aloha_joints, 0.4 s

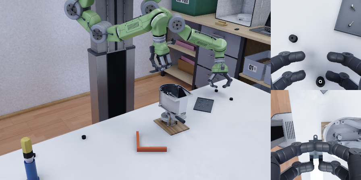R joints -31 -42 82 75 63 -143 93, 356 0 1028, 1 14 -99, 100 -7 0, 0, tips 18 -7 130, 18 4 130, -18 10 128, -18 -10 129. L joints 57 -19 70 20 51 -84 7, 373 455 805, 36 -21 -91, -63 -77 -7, 34, tips 18 25 131, 18 -25 130, -18 -25 130, -18 25 130. Torso joints 825. Base. Camera 1395 -890 1597, -73 52 -45, 57 82 1
[1.000, -0.339, 1.215, 0.343, 0.886, -1.461, 0.128, 0.27, 0.018, 0.025, 0.131, 0.018, -0.025, 0.130, -0.018, -0.025, 0.130, -0.018, 0.025, 0.130, -0.534, -0.729, 1.430, 1.308, 1.099, -2.489, 1.628, 0.00, 0.018, -0.007, 0.130, 0.018, 0.004, 0.130, -0.018, 0.010, 0.128, -0.018, -0.010, 0.129, 0.825, 0.000, 0.000, 0.000]

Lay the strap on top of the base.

[0.929, -0.346, 1.276, 0.327, 0.668, -1.518, 0.322, 0.27, 0.018, 0.025, 0.131, 0.018, -0.025, 0.131, -0.018, -0.025, 0.131, -0.018, 0.025, 0.131, -0.534, -0.729, 1.431, 1.307, 1.100, -2.489, 1.629, 0.00, 0.018, -0.001, 0.126, 0.018, -0.005, 0.124, -0.018, 0.004, 0.125, -0.018, -0.004, 0.125, 0.825, 0.000, 0.000, 0.000]
